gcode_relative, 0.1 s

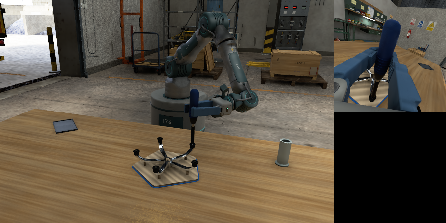R 629 208 958, 64 -77 0, -77 -64 -1, 28. Base. Camera 1503 407 1265, -90 -28 -34, -31 95 1

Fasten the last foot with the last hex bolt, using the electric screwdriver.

G91 G1 X-0.1 Y0.8 Z-1.2 A0.0 B0.0 C0.0 S0.0
